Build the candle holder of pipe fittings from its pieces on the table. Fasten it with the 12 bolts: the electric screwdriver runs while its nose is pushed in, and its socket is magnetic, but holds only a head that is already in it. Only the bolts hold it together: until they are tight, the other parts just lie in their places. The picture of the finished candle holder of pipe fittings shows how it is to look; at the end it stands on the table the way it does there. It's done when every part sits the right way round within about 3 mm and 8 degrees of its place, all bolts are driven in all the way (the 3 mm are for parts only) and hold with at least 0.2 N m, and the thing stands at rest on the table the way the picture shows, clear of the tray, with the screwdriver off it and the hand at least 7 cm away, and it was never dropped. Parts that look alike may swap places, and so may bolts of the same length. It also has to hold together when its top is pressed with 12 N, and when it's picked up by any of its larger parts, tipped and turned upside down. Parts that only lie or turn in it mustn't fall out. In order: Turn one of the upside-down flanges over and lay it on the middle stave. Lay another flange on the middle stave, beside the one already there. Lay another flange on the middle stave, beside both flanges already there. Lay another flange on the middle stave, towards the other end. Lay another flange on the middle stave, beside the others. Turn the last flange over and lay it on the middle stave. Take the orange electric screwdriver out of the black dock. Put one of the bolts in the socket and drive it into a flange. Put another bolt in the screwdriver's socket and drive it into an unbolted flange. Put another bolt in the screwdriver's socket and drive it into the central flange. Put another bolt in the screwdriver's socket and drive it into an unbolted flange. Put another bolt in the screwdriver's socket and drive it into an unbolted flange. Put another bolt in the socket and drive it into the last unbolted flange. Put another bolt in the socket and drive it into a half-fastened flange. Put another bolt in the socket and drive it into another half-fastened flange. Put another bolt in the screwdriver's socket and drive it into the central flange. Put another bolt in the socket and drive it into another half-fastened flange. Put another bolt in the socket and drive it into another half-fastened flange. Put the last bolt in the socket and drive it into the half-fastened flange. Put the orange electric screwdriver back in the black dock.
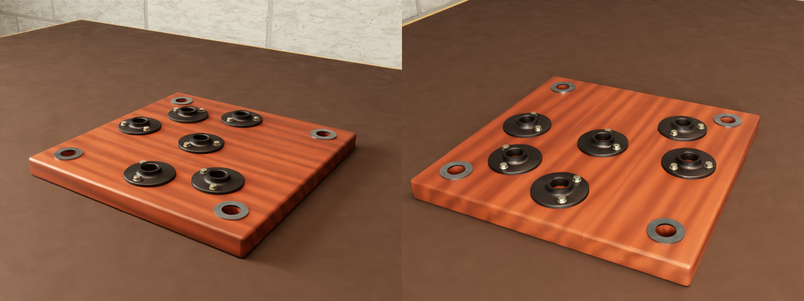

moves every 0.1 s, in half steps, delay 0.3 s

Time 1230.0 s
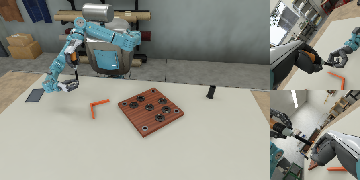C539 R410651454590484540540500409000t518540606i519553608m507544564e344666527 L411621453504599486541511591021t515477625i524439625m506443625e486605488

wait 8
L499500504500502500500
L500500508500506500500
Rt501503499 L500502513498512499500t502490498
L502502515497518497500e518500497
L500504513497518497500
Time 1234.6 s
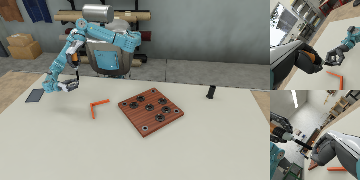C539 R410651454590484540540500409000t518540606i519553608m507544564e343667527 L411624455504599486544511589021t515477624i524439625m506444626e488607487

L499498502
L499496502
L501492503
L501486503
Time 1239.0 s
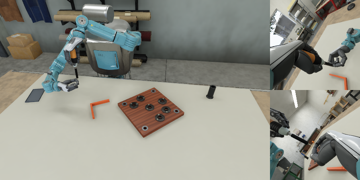C539 R410651454590484540540500409000t518541605i520552608m507544564e343667527 L411619453504599484553512584021t515477624i524439625m506444625e488605488

hold
hold
hold
hold
hold
hold
hold
Lm500502499
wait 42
R497502503499500504500 L504500499
R492502506498502508500 L511502499e515498500
R477502512497504518500 L530508497
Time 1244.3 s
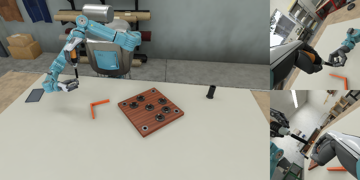C539 R410651454590484540540500409000t518541605i520552608m507544564e343667527 L411619453504599484553512584021t515477624i524439625m507443625e488605488

R461504524493506529500 L554514494
R446506533490508545500e417458537 L577522488503500499500
R435506540487510555500 L591526484504500499500
R427504546486510558500 L599526485
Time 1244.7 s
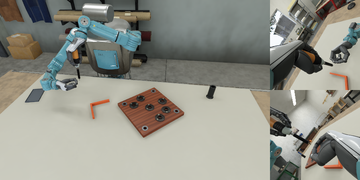C539 R406652456592494538538502408000t518541605i520552608m507544564e340665529 L416620453504599484553512584021t515477624i524439625m507443625e491605488

R427506546487510561500 L603528486503500499500e593526512
R427508546487510563500 L603526486503500497500
R429510547485510562500 L603526486503498497500
R431510548485510562500 L602526488504498499500
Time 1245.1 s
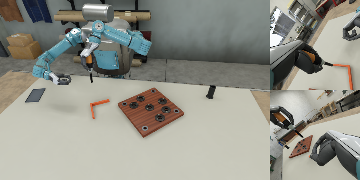C539 R393655465589534530529508405000t518541605i520552608m507544564e322655539 L435626449504599485553510584021t515477624i524439625m507443625e509612487

R431510548487512563500 L603528486
R433510546487512563500 L601528485503500499500
R433512546487510563500 L601528485503500497500e570518543
R436514545487510561500e482466545 L601528485503500497500
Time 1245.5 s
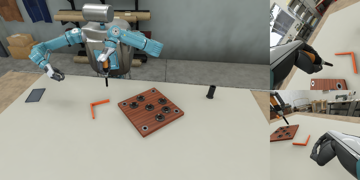C539 R377659475566573517516509402000t518541605i520552608m507544564e310641552 L458632446505599487552508585021t515477624i524439625m507443625e528618492

R438514544488510559500 L601526485503498497500
R448510540488508551500 L603526486
R457510531491508541500 L603528486503498499500
R471508518495504528500 L603528484503500499500
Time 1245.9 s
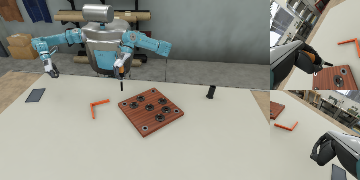C539 R361663485527596505504504400000t518541605i520552608m507544564e305633563 L480639443507599489552506585021t515477624i524439625m507443625e544623501

R486504510498502514500 L601528485503500499500
R494502505 L601526485503498499500
L603526486503498499500
L603528486503500499500
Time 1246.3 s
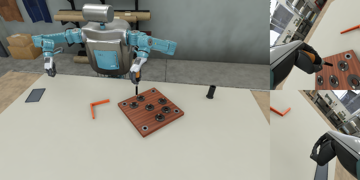C539 R352665490501600499499499400000t518541605i520552608m507544564e304631569 L502645439508599491552504585021t515477624i524439625m507443625e554626511

L601528485503500499500
L599528485503498497500e512498521
L598530487
L587530489
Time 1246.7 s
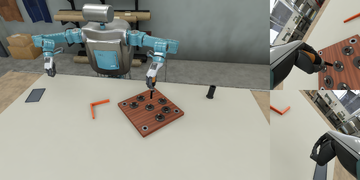C539 R352665491500600499499499400000t518541605i520552608m507544564e304630569 L524651436508599493551502586021t515477624i524439625m507443625e560628519

L572532491503500499500
L546530493t502490498
L523530494
L511520499
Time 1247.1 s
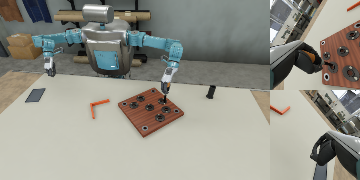C539 R352665491500600499499499400000t518541605i520552608m507544564e304631569 L544658433510599494551500586021t515477624i524439625m507443625e562629522

L504510501t501490498
L500504500
hold
hold
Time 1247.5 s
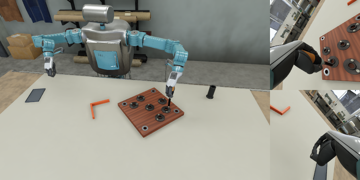C539 R352665491500600499499499400000t518541605i520552608m507544564e304631569 L549664432510599495551499586021t516477624i524439625m507443625e563630522

hold
hold
hold
hold
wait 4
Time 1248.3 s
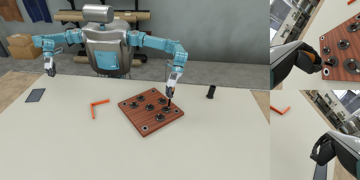C539 R352665491500600499499499400000t518541605i520552608m507544564e304631569 L549664431510599495551499586021t516477624i524439625m507443625e563630523

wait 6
Lt500490498
hold
hold
Lt501490498
hold
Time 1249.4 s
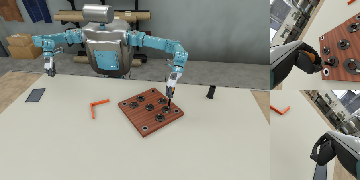C539 R352665491500600499499499400000t518541605i520552608m507544564e304631569 L549664431510599495551499586021t515477624i524439625m507443625e563630523

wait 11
L500500500
L502502501
L502506501
L500508500
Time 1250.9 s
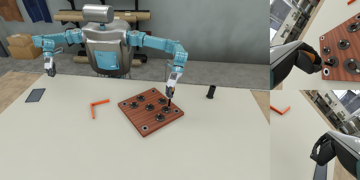C539 R352665491500600499499499400000t518541605i520552608m507544564e304631569 L549664431510599495551499586021t515477624i524439625m507443625e563630523

L500508500t502490498
L499508502
L499508502
L500508500
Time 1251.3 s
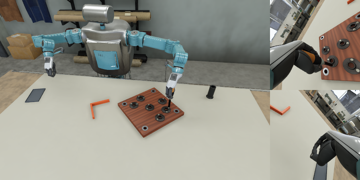C539 R352665491500600499499499400000t518541605i520552608m507544564e304631569 L549666431510599495551499586021t515477624i524439625m507443625e563630523

L500506500t501490498
L500506500
L500498500
hold
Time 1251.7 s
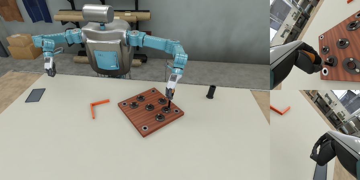C539 R352665491500600499499499400000t518541605i520552608m507544564e304631569 L549667432510599495551500586021t516477624i524439625m507444625e563631523

hold
hold
hold
hold
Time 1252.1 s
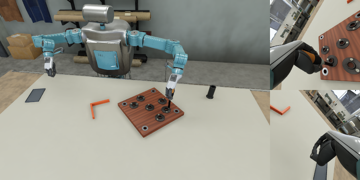C539 R352665491500600499499499400000t518541605i520552608m507544564e304631569 L549667432510599495551499586021t515477624i524439625m507444625e563631523

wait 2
L500502500t502483496i498509497m499505498
L500506500t503475493i498513496m499509496
L500508500t503474492i498513495
L500510500t503473492i497515495m500510496
L500510500
L500510500
L502512501
hold
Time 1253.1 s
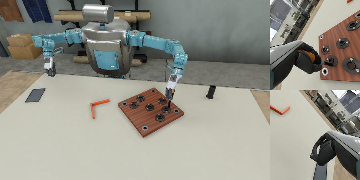C539 R352665491500600499499499400000t518541605i520552608m507544564e304631569 L549668432510599495551500586019t515476624i524440625m506445625e563631523

hold
L500512500
hold
hold
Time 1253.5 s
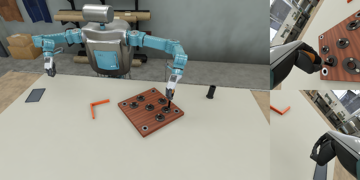C539 R352665491500600499499499400000t518541605i520552608m507544564e304631569 L549668431510599494551500586019t515476624i523440625m507445625e563631523

hold
L500512500
hold
hold
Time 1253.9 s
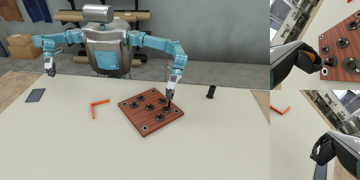C539 R352665491500600499499499400000t518541605i520552608m507544564e304631569 L549668431510599494551500586019t515476624i523440625m507446625e563631523

L502512501
hold
hold
L500512500
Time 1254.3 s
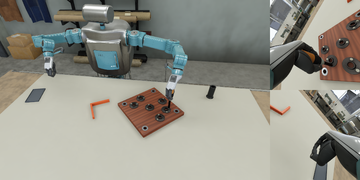C539 R352665491500600499499499400000t518541605i520552608m507544564e304631569 L549668431510599494551500586019t515476624i523440625m507446625e563631523

hold
hold
L499512502
hold
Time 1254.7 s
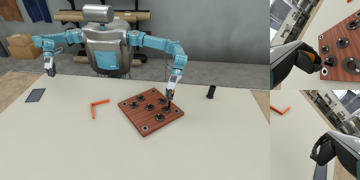C539 R352665491500600499499499400000t518541605i520552608m507544564e304631569 L549669431510599494551500586019t515476624i523440625m507446625e563631523

L502512501i498514495
hold
L500512500
hold
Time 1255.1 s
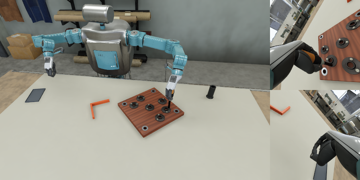C539 R352665491500600499499499400000t518541605i520552608m507544564e304631569 L549669431510599494551500586019t515476624i523440625m507446625e563631524

L500512500
hold
L500514500
hold
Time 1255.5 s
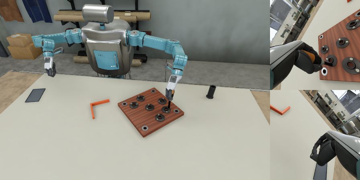C539 R352665491500600499499499400000t518541605i520552608m507544564e304631569 L549669431510599494551500586019t516476624i524440625m507446625e563631523

hold
hold
Lt496473491i499515494m499503498
hold
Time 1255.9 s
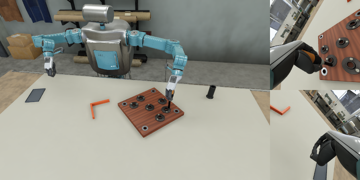C539 R352665491500600499499499400000t518541605i520552608m507544564e304631569 L549669431510599494551500586019t516476624i524440625m507446625e563631523

Lt499473491m499505497
hold
Li497514495
Le483574486
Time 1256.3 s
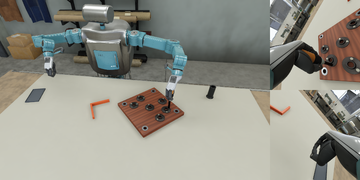C539 R352665491500600499499499400000t518541605i520552608m507544564e304631569 L549669431511599494550500586018t516476624i524440625m506447625e563631523

hold
Lt503473491
hold
Lt504473492
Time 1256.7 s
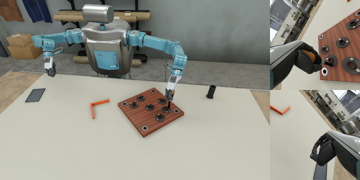C539 R352665491500600499499499400000t518541605i520552608m507544564e304631569 L549669431511599494551500586018t514476624i525440625m506447625e562633523

hold
Lt505474492
hold
Li497515494
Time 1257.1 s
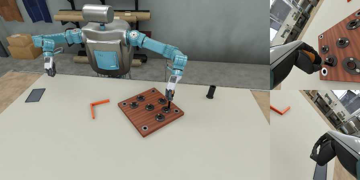C539 R352665491500600499499499400000t518541605i520552608m507544564e304631569 L549669431510599494551500586018t514476624i525440625m506446625e561640522

hold
hold
hold
hold
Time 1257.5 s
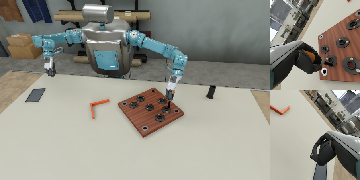C539 R352665491500600499499499400000t518541605i520552608m507544564e304631569 L549669431510599494551500586018t514476624i525440625m506446625e561640522

hold
hold
hold
hold
Lt505473491i496515494
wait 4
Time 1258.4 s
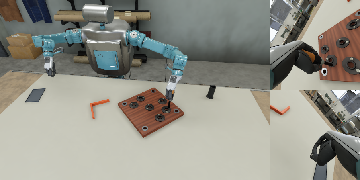C539 R352665491500600499499499400000t518541605i520552608m507544564e304631569 L549669431510599494551500586018t515476624i524440625m506446625e561640522

hold
hold
hold
Lm500506498
hold
hold
Lm499506497
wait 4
Lm500505498
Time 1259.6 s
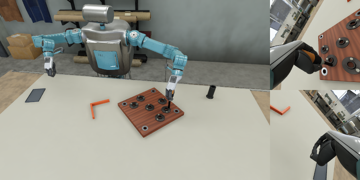C539 R352665491500600499499499400000t518541605i520552608m507544564e304631569 L549669431510599494551500586018t515476624i524440625m506447625e561640522

hold
Li497516494
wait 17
Lt504473492
hold
hold
hold
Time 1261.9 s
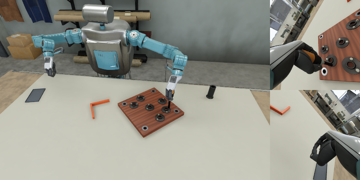C539 R352665491500600499499499400000t518541605i520552608m507544564e304631569 L549669431510599494551500586018t515475624i523439625m506447625e561640522

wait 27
Lt503473492
Lm500504498
hold
hold
Lm500505498
hold
hold
hold
hold
hold
hold
hold
hold
hold
hold
hold
hold
hold
hold
hold
hold
hold
hold
hold
hold
hold
hold
hold
hold
Lt504473491
hold
hold
hold
hold
hold
hold
hold
hold
hold
hold
hold
hold
hold
hold
hold
hold
hold
hold
hold
hold
Lm500504498
hold
hold
hold
hold
hold
hold
hold
hold
hold
hold
hold
hold
hold
hold
hold
hold
L500512500t502484496i499510497m500503499
Lt500497500i500502500m500501500
Lt500501500i500499500m500499500
Lt500501500i499498500m500498500
Lt500501500i499498500m500497500
Lt500502500i500498500m500497500
Lt501505500i500493500m500488500
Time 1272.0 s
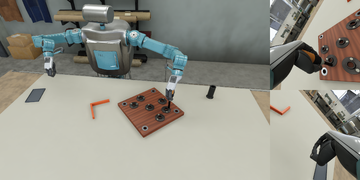C539 R352665491500600499499499400000t518541605i520552608m507544564e304631569 L549669431510599494551500586020t514477625i523438626m506446626e561640521

Li501493499m500482499
Li501495500m500485500
L502512501i501498500m500494500
Lt501500499
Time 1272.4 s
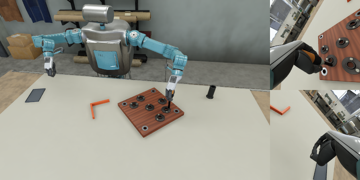C539 R352665491500600499499499400000t518541605i520552608m507544564e304631569 L549669431510599494551500586027t514480625i523435626m506442625e561640522

L502510501t501499499
L500508500502500501500t500498500
L500504500503500503500
L500502500
L499502502
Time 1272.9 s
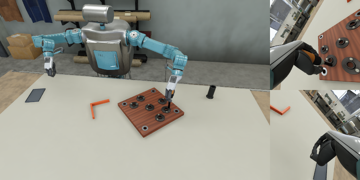C539 R352665491500600499499499400000t518541605i520552608m507544564e304631569 L549669432510599494551500586038t516482624i524430626m506429625e561640522

L499502502502500501500t500499500
hold
hold
Lt500498500i500502500m500501500
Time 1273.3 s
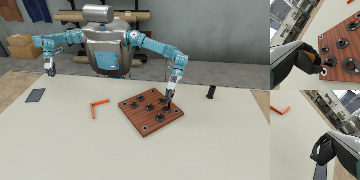C539 R352665491500600499499499400000t518541605i520552608m507544564e304631569 L549669432508600495551500586037t515481624i524430626m506429625e561640521

Lt500495500i500506500m500504500
hold
Lt500501500i500506500m500504500
Li500506500m500504500
Li500506500m501504500
